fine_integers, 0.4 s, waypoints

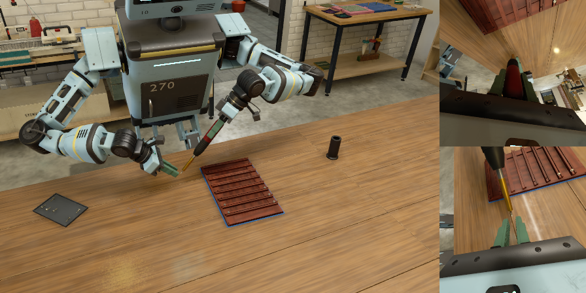R 394 -95 830, 6 71 -70, 100 -8 -1, 15. L 405 42 963, -6 -61 -79, 83 -47 31, 30. Base. Camera 1350 -306 1604, -76 30 -57, 36 93 1
39371,-9530,82958,-18365,-16867,-7646,1457,40508,4156,96312,22592,11708,-4710,3047,0,0,0

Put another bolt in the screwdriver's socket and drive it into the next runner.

38769,-16979,83373,-21678,-13550,-5407,957,43767,4807,97187,23897,12818,-3631,31,-6,9,0
